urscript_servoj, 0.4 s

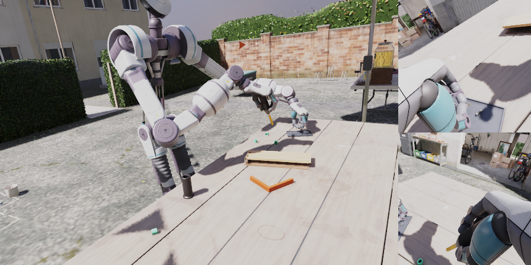R joints 40 12 -53 115 15 -82 60, 555 196 1018, 2 37 -93, 98 17 8, 25, tips 21 35 153, 33 80 154, 8 82 153. L joints 16 54 -14 78 86 -48 -34, 614 539 800, 0 -18 -98, -93 35 -7, 0, tips 24 -50 133, 28 -66 135, 9 -55 83. Torso joints 569. Base. Camera 1133 -1066 1352, -61 73 -31, 78 61 -11
servoj([0.6974, 0.2048, -0.9245, 2.0149, 0.2539, -1.4357, 1.0484]) # right
rq_move(201) # right
set_thumb([0.021, 0.035, 0.153]) # right
set_index([0.033, 0.080, 0.154]) # right
set_middle([0.008, 0.082, 0.153]) # right
servoj([0.2706, 0.9416, -0.2461, 1.3526, 1.4963, -0.8351, -0.5904]) # left
rq_move(255) # left
set_thumb([0.024, -0.050, 0.133]) # left
set_index([0.028, -0.066, 0.135]) # left
set_middle([0.009, -0.055, 0.083]) # left
set_torso([0.569])
set_base([0.000, 0.000, 0.0000])

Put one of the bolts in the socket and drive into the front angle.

servoj([0.6984, 0.2048, -0.9245, 2.0167, 0.2540, -1.4391, 1.0485]) # right
rq_move(232) # right
set_thumb([0.023, 0.062, 0.144]) # right
set_index([0.031, 0.069, 0.150]) # right
set_middle([0.008, 0.070, 0.149]) # right
servoj([0.1988, 0.8982, -0.1835, 1.4368, 1.6173, -0.8426, -0.4057]) # left
rq_move(254) # left
set_thumb([0.024, -0.053, 0.132]) # left
set_index([0.028, -0.064, 0.134]) # left
set_middle([0.008, -0.054, 0.084]) # left
